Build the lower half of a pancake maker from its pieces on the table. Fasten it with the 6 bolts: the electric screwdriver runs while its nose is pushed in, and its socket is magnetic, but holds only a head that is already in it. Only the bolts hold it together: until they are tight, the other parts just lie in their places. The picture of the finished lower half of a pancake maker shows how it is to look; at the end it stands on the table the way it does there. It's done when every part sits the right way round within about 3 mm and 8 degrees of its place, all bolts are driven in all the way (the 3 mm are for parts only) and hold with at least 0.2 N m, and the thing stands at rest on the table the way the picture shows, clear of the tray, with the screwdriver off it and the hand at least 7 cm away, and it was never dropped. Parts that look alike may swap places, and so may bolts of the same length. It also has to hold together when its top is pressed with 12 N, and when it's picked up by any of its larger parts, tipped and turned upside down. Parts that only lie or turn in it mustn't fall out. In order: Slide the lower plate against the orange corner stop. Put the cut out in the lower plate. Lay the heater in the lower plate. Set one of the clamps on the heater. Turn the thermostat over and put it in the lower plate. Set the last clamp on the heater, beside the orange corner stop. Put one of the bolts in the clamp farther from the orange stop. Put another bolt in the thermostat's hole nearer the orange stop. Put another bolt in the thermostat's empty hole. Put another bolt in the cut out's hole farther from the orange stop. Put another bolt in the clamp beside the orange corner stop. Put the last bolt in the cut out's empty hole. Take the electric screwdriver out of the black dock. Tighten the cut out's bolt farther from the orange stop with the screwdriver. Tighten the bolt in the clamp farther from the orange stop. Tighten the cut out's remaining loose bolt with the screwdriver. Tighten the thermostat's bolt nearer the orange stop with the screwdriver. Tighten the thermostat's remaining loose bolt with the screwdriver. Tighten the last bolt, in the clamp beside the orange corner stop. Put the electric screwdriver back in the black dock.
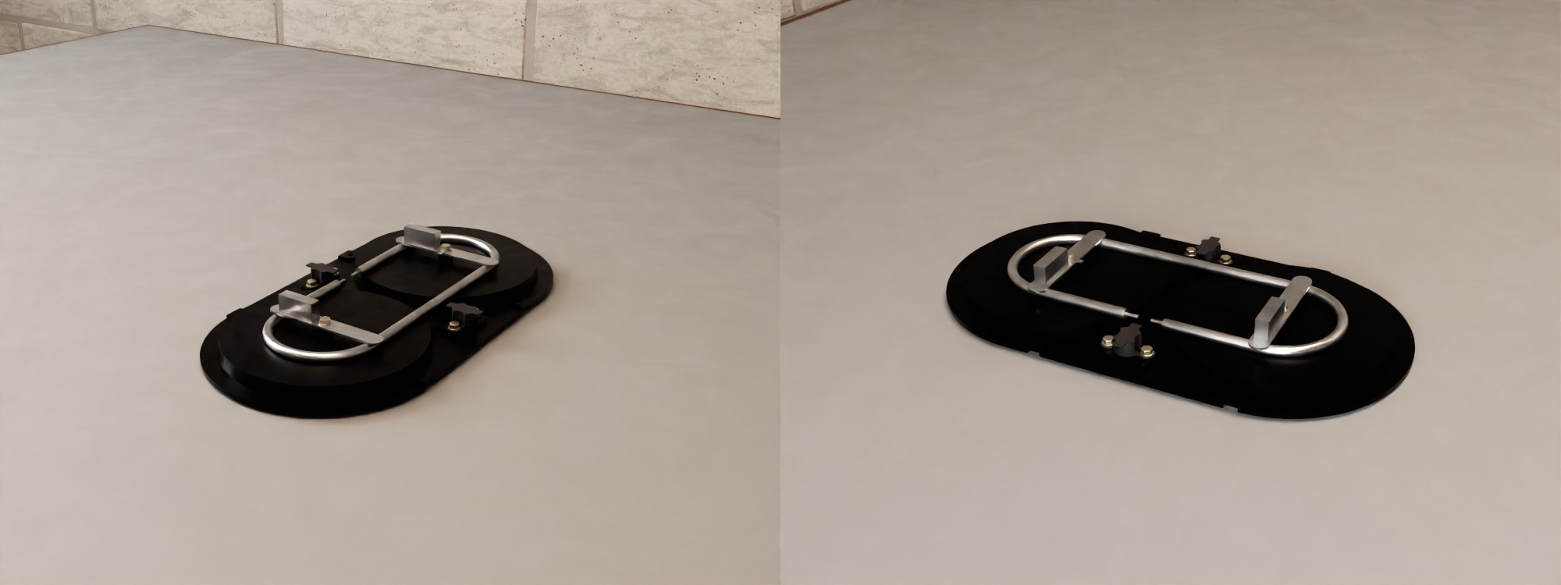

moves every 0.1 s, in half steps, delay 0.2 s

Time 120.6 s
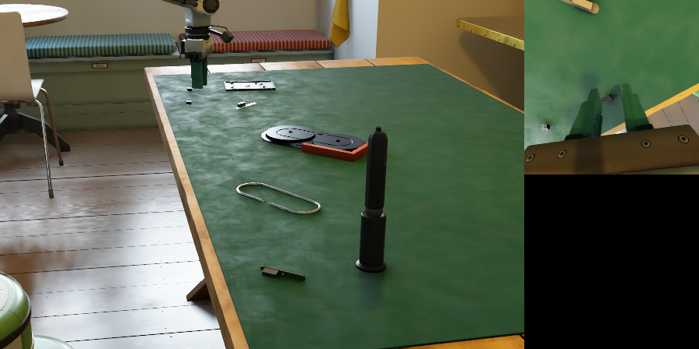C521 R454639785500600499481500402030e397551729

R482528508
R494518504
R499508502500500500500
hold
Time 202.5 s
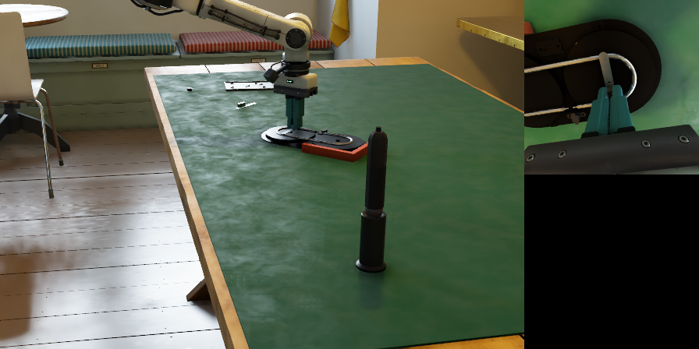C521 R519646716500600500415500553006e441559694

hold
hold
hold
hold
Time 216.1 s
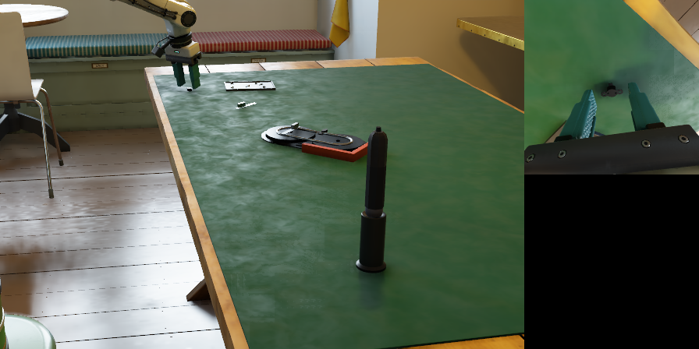C521 R445648827513597519416500554041e386557756

hold
R500500500
hold
hold
hold
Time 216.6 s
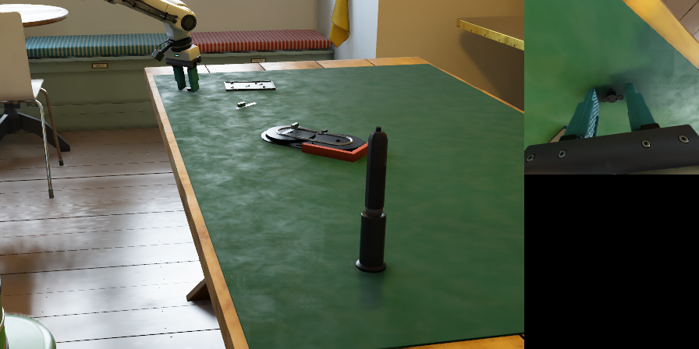C521 R444651827512597519416500554038e387559755

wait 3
R500498500502500501497
R500498500502500501509
hold
hold
R500500500498500499497
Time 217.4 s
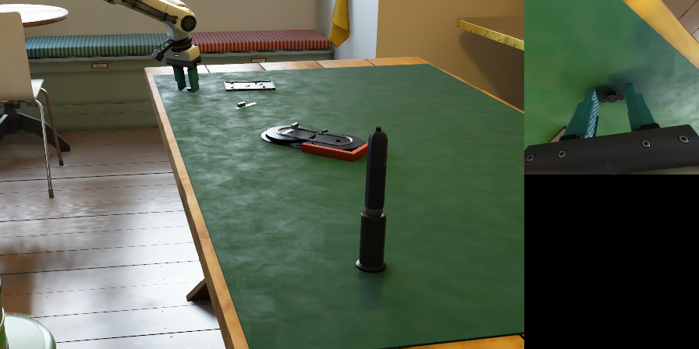C521 R444650827512597520416499554035e387559755

hold
hold
hold
hold
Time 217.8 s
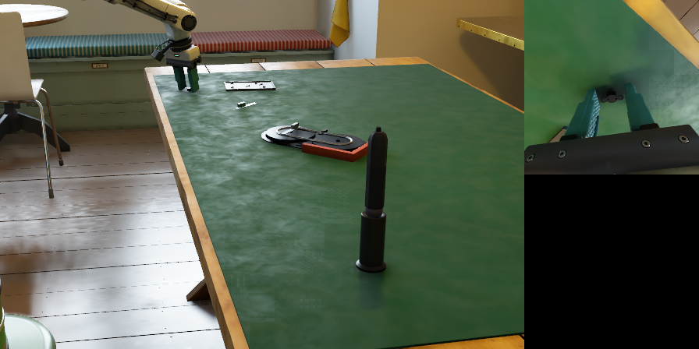C521 R444650827512597519416500554037e387559755

R498500499502500501497
hold
hold
hold
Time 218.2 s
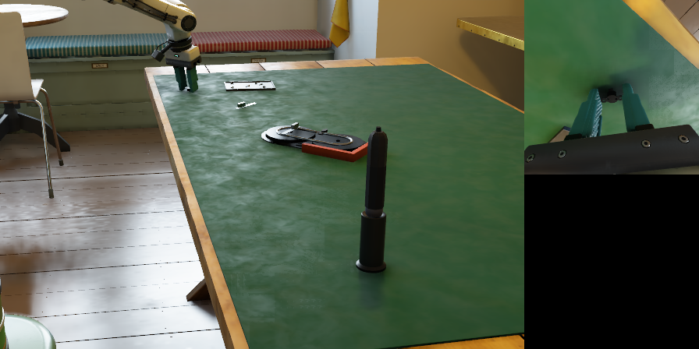C521 R444651827512597520416499554031e386559755

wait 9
R501496498
R501490498
R505480493497498501500
R510468487497494501500
R520458471497490503500e488478504
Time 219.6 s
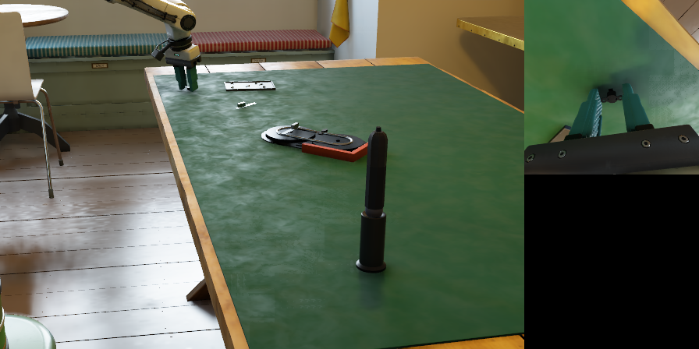C521 R445649827512597519416500554031e386557756

R526450454494482504500
R538446440490476505500
R547448428488472504500
R557456419485468505500
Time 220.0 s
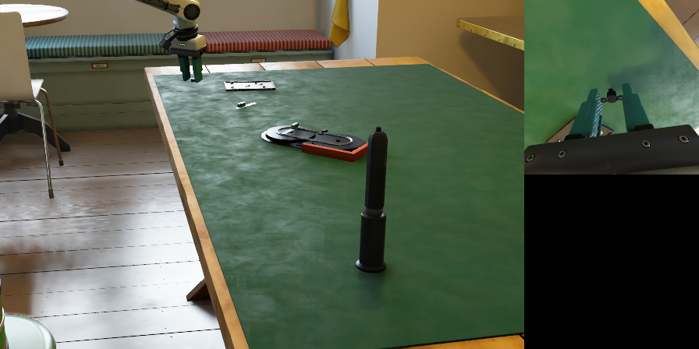C521 R450639818507598516410500543031e384551757

R561466414483462506500
R564476413478460507500
R565486410474458505500
R566494408473456502500
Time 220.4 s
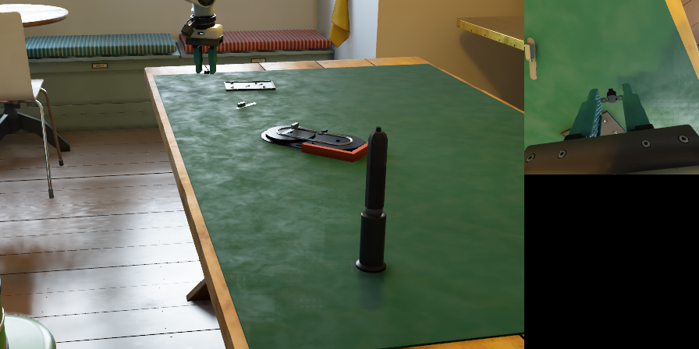C521 R461632804502600508403500523031e387547758

R568498408472454500500e542522497
R565500411473454498500
R562500413472454495500
R560504412469456492500
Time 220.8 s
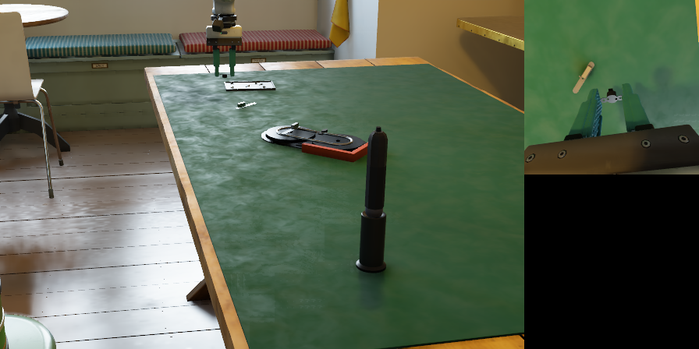C521 R475631785501599489400500491031e397549759

R557508415463460490500
R553516418456468485500
R549524423449476478500
R547532428443482471500
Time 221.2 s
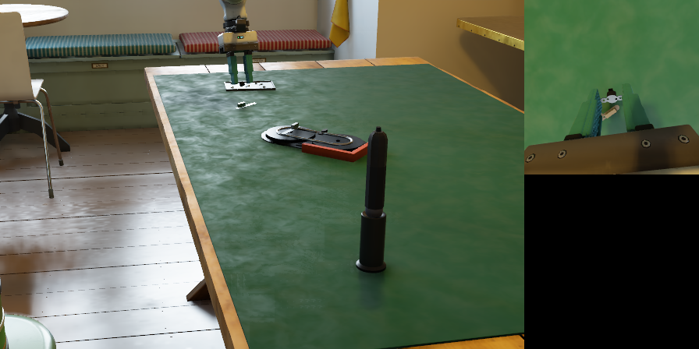C521 R489633765515592464409499459031e401558756

R546538432440488468500
R544540438442490467500
R538536446448492469500
R531532458458494475500
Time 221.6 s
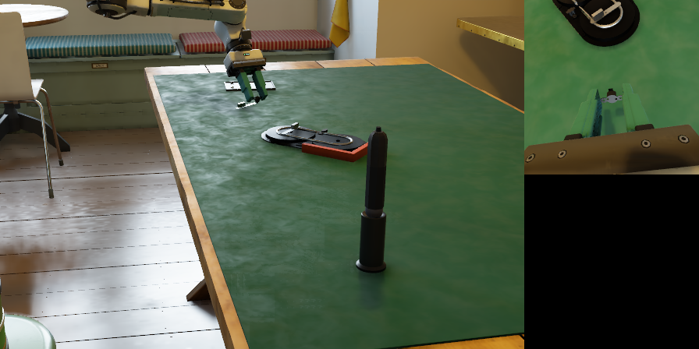C521 R499640751538565434413500450031e405576749

R522528472472496483500
R513524484485496490500
R505516493
R501510498
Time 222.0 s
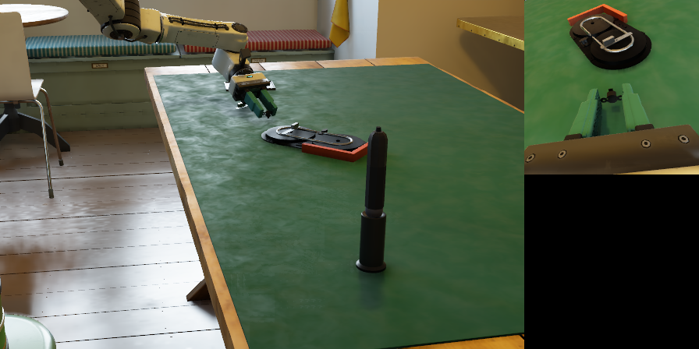C521 R503646745547543423415500447031e412584743

R499506502
hold
hold
hold
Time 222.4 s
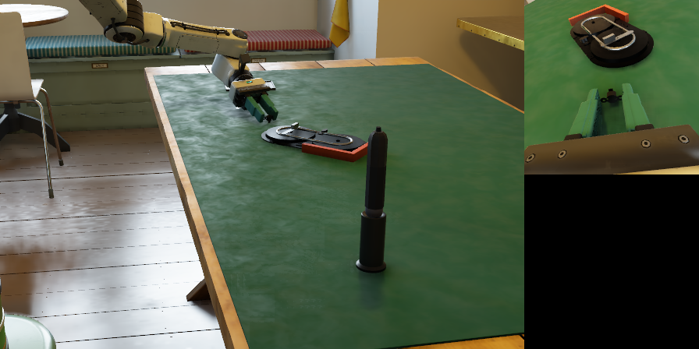C521 R504648744549542423415500447031e414586742

hold
hold
R498500499500500500513
hold
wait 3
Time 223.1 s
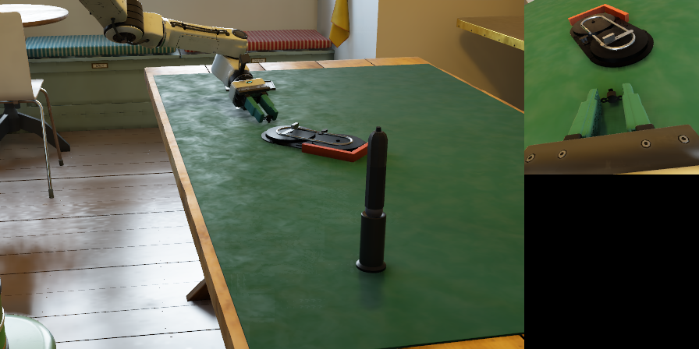C521 R504648744549542423415500447036e414586742

hold
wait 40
R500498500
R500490500
R499484502505500504487
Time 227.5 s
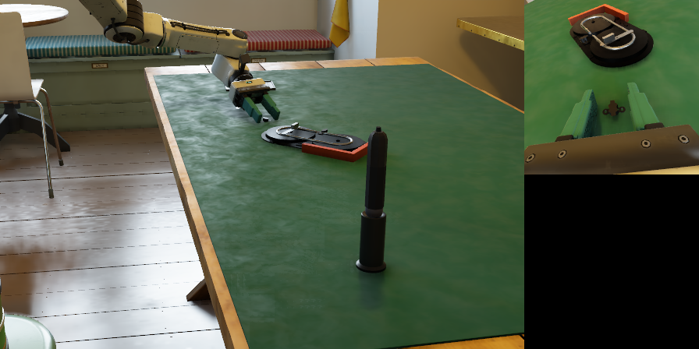C521 R504648744549542423415500447044e414586742

R499484504521502512500
R498488506538502523500
R496494505552500531500
R493500506559500536500
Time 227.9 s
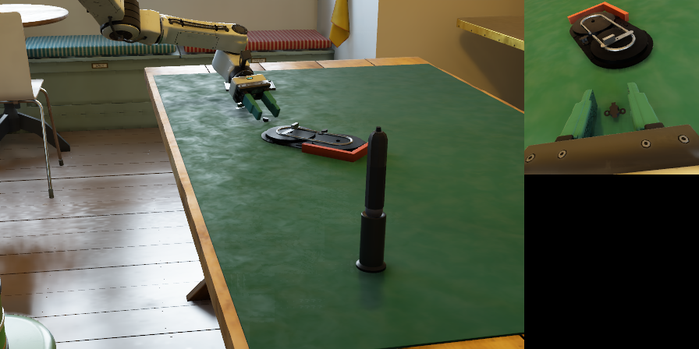C521 R503646745545552427415500447044e409581745

R493504506563500537500e503428537
R497506507563500537500
R498506506563500537500
R497504507561500537500
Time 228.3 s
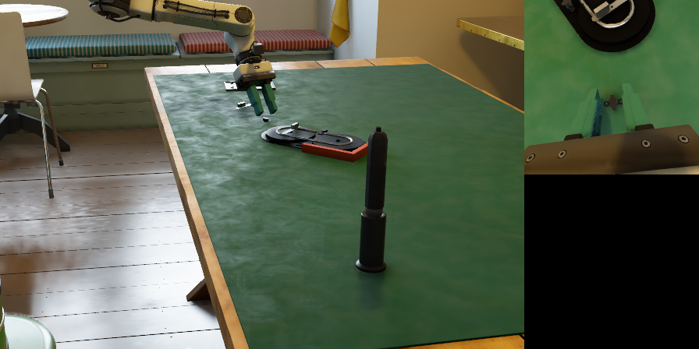C521 R502646746526586457415500447031e408567753

R496504505552500531500
R496502505538500523500
R499500502521500512500
hold
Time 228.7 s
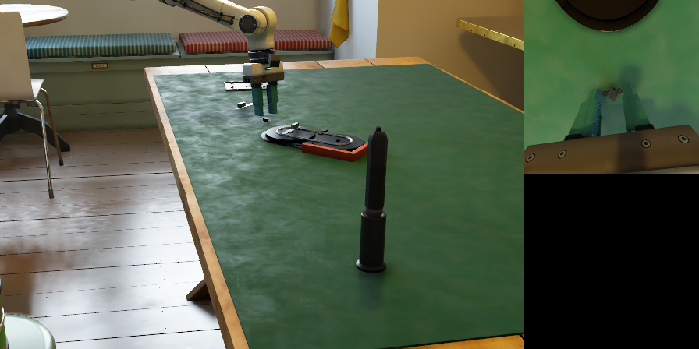C521 R502647747503600495415500448031e421556754

hold
hold
hold
hold
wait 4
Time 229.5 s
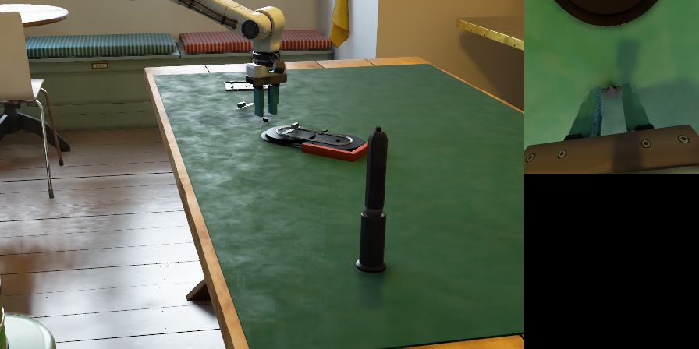C521 R502647748500600500415500448031e422556754

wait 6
R498504499500500500492
R498510499
R498516499
R500516500
R500512500
hold
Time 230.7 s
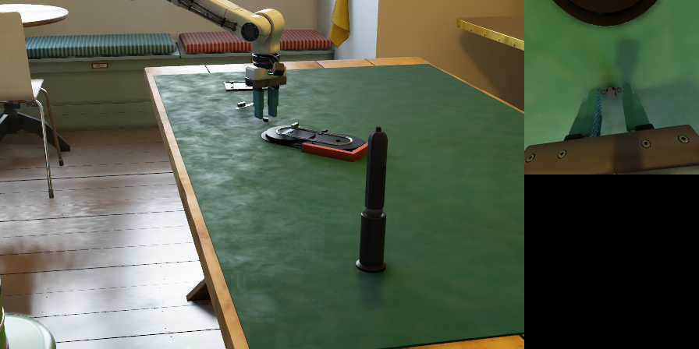C521 R501649748500600500415500447031e422557754

hold
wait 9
R501500498500500500478
hold
hold
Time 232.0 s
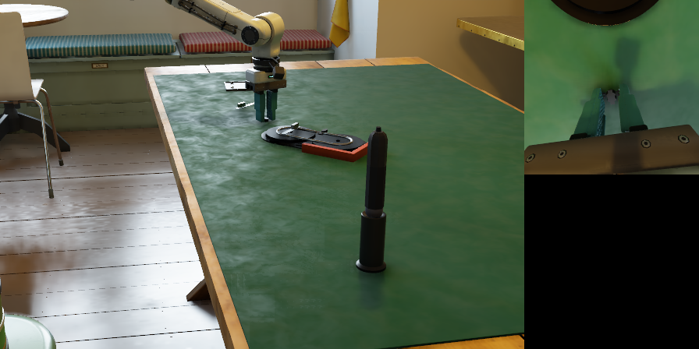C521 R501651748500600500415500448023e423558753

hold
hold
hold
hold
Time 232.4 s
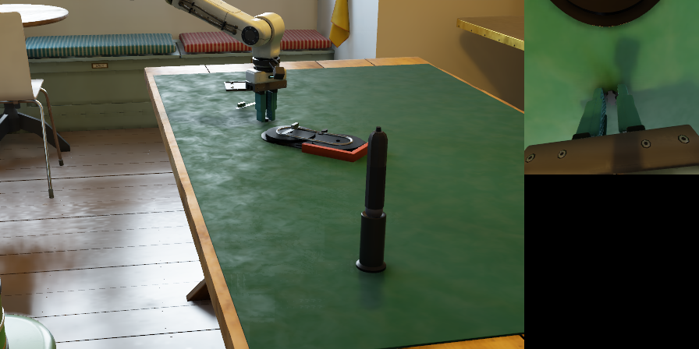C521 R501651747500600500415500448012e423558753

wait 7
R500498500
R499492502
R500482500500502500500
R500472494500504500500
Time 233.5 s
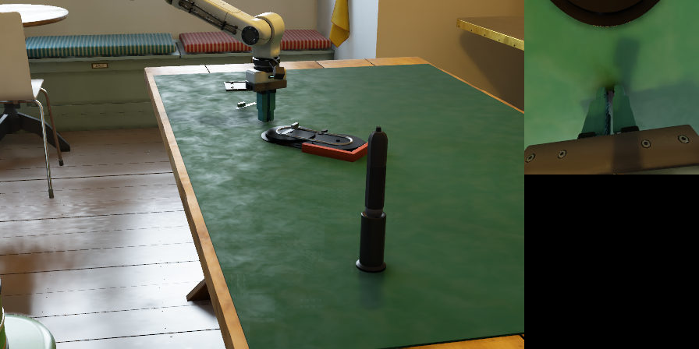C521 R501650747500600500415500448011e423558753

R505462482500508500500e499484504
R512454470500518500500
R518452453500528500500
R525454435500538500500
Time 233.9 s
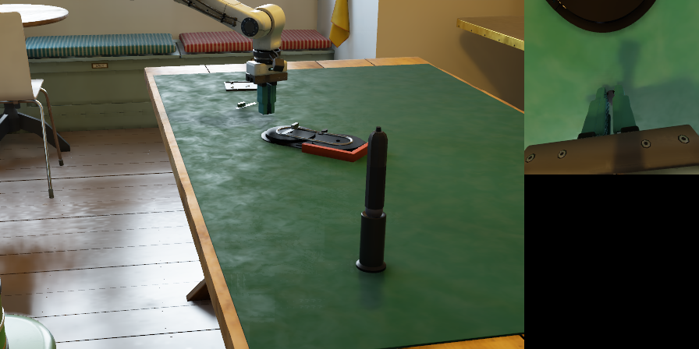C521 R503643744500600500411500454011e423554754

R531464420499548502500
R535476411499554502500
R538488403500556500500
R537494399500556500500
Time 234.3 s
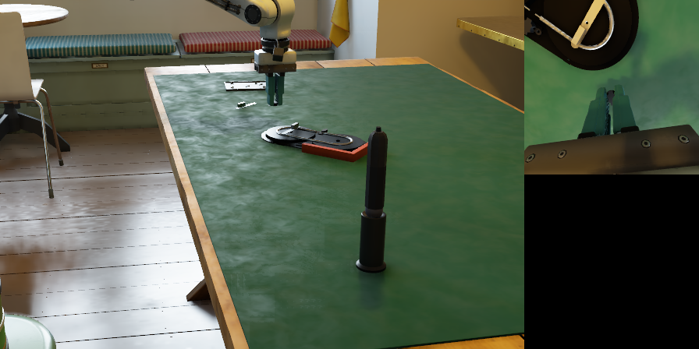C521 R508636731499600500402499479011e428549754

R538504397500558500500e567508466
R537514399498556499500
R536524407498552499500
R533526421500546500500
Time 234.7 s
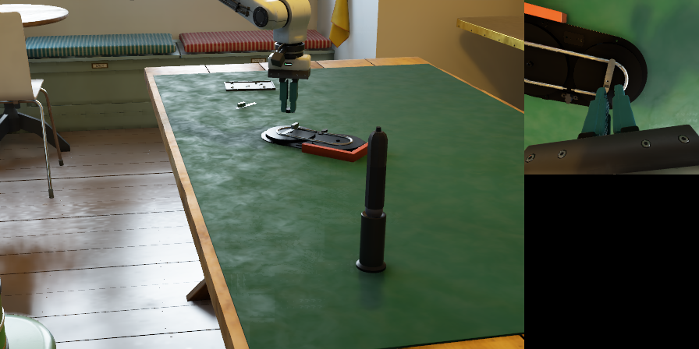C521 R517636708500600500403499525011e446549746

R525524435500538500500
R517518455501526498500
R511510472499516497500
R504504489
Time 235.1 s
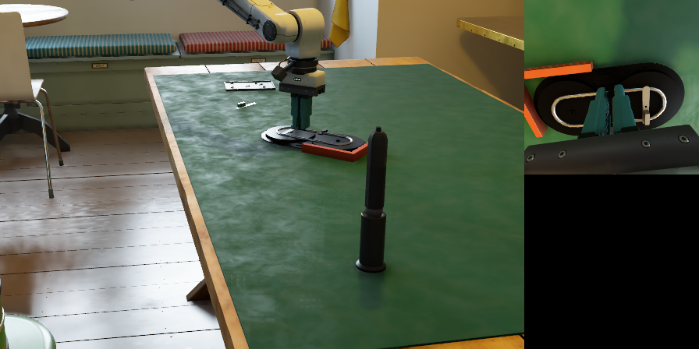C521 R523641694500600501414499551011e456552738

R501500498500502500500
hold
R500500500
hold
hold
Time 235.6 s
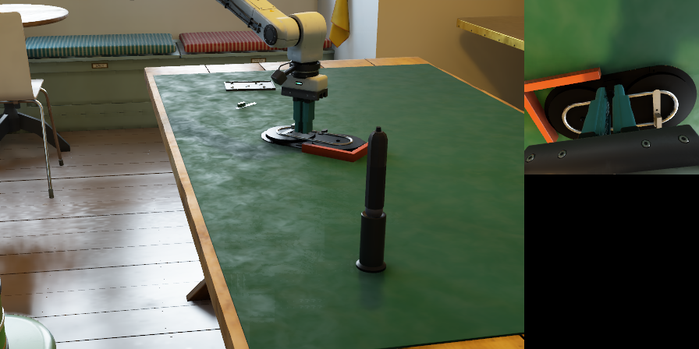C521 R524642692500600500416500554011e457552738

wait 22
R500508500
R498516499
R498524499
R496526499
R498522499
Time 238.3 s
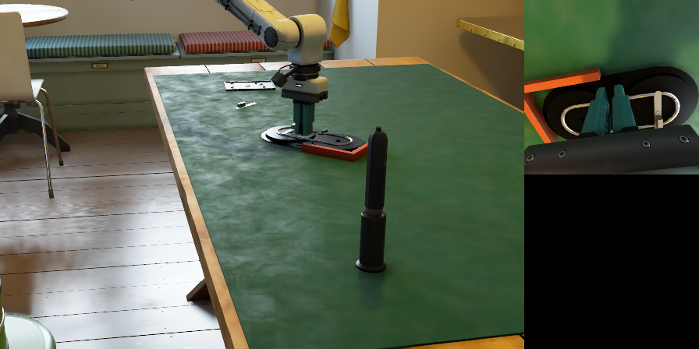C521 R524643693500600500416500554011e457553737

R500514500
R499508502
R498506499
hold
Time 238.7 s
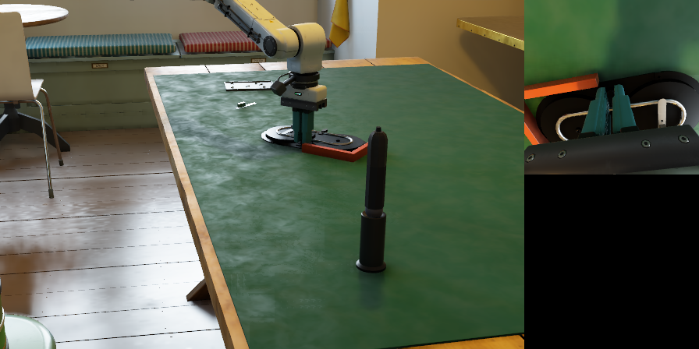C521 R523648693500600500416500554011e457556736

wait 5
R496504500
R496502500
hold
hold
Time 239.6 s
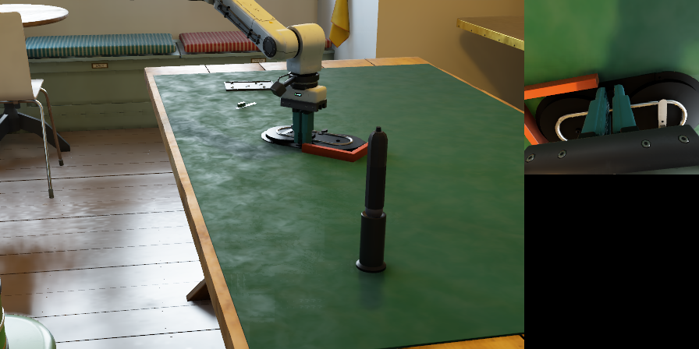C521 R523648693501600500416500554011e457556736

hold
hold
hold
hold
R500502500
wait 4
R500502500500500500515
R500502500500500500508
hold
hold
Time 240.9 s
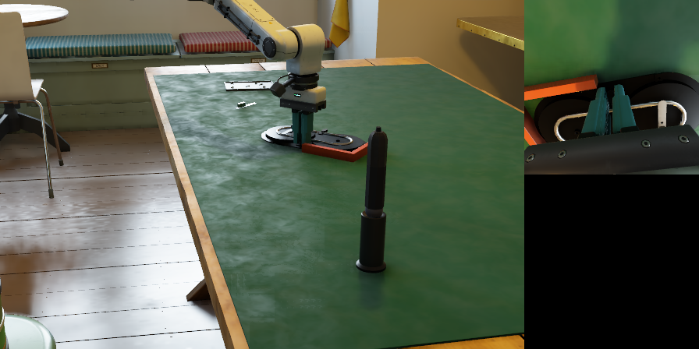C521 R523649693500600500416500554011e457556736

hold
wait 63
R500496500
R500490500
R497480501500498500500
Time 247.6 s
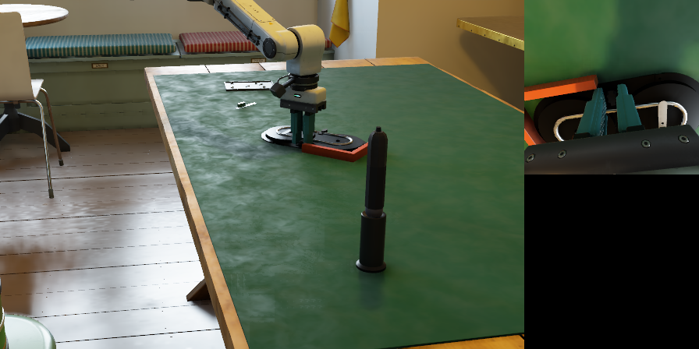C521 R523649693500600500416500554019e457556736

R496472505500494500509
R492466516500486500500
R487462529500474500500
R482460547500458500500e462486532
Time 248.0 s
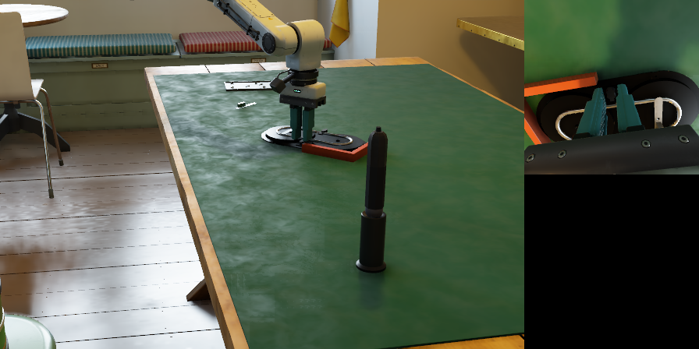C521 R522644693500600500414500551019e455553738

R476460562499444502500
R472464566499436502500
R469466568500432500500
R469472569500430500500
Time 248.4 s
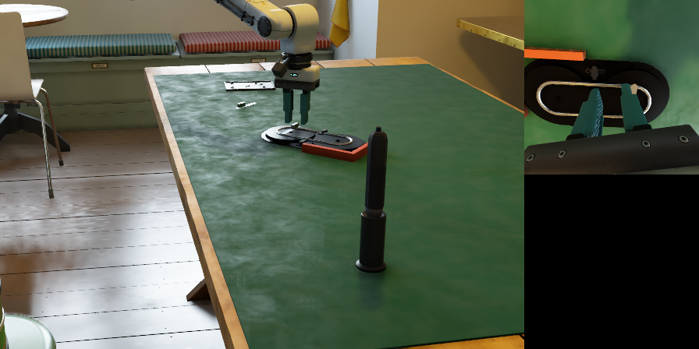C521 R518636704500600500402500521028e446550746

R472478573500430500500
R471486575500432500500
R469494574500432500500e444510521
R469500574500430500500
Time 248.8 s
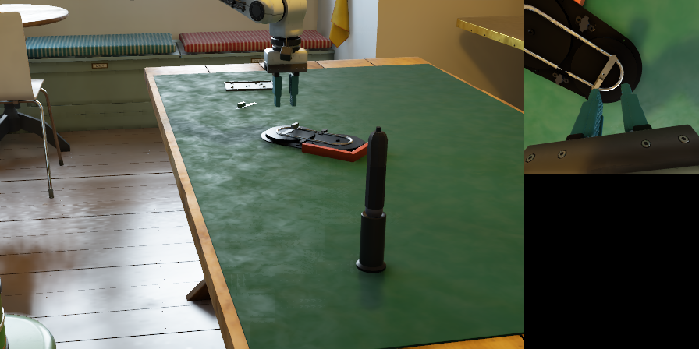C521 R512632717500600500403500477028e437548750

R468502571500430500500
R471500570500432500500
R471500570499432502500
R472500573499430502500
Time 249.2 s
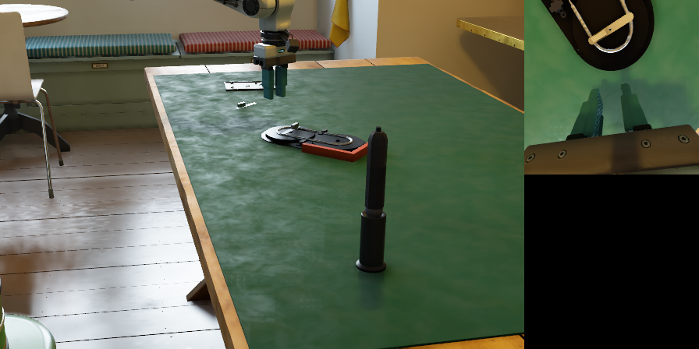C521 R506631732500600500426500433028e426550754

R469500574502430501500
R469500574502432501500
R468502576500432500500e462516504
R468508576500430500500
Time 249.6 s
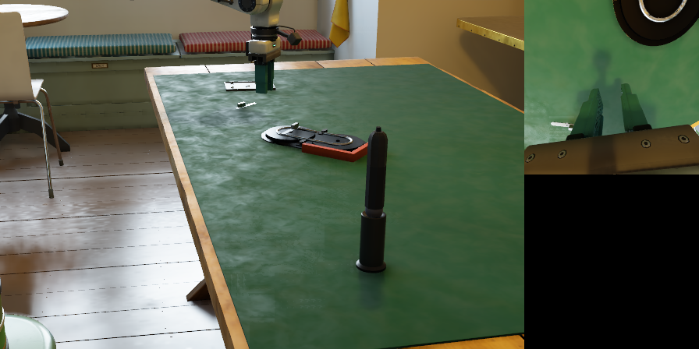C521 R500631747500600500468500405028e417551756

R469514574500430500500
R470518572502432501500
R469524574502432501500
R471530568500434500500
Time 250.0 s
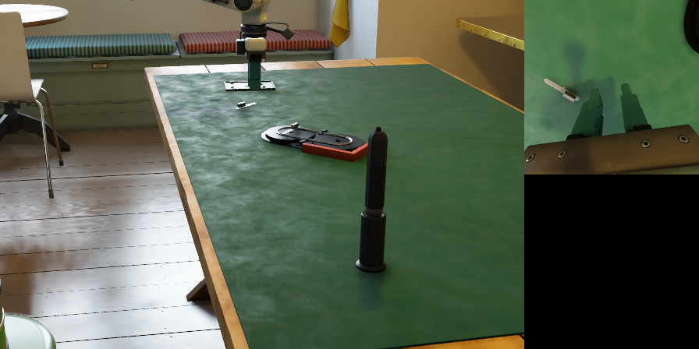C521 R492633764500600499523499403028e408555757

R473534563501438498500
R480536552503450499500
R485536539502464501500
R491530522500478500500
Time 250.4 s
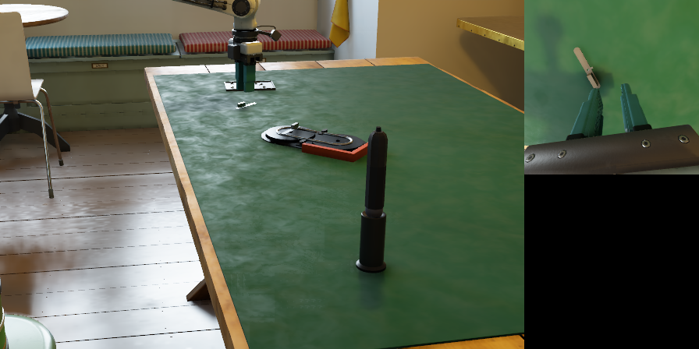C521 R486640778500600500564500423028e406560756

R496524509500490500500
R499514504
hold
R500500500
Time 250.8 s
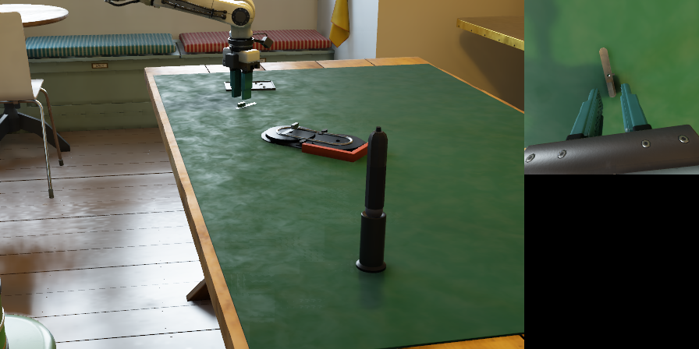C521 R484645782500600499574500433028e407563755

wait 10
R500500500500500500492
R500506500
R500510500
R498516499
